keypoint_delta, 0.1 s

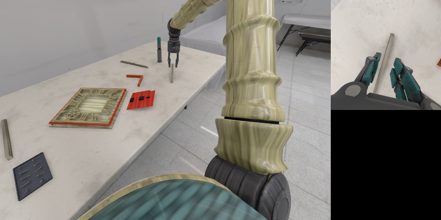R 56 393 874, 0 100 0, -100 0 6, 36. Base. Head -37 45. Camera 1263, 0 71 71, 100 0 0

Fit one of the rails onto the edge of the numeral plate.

R500502500
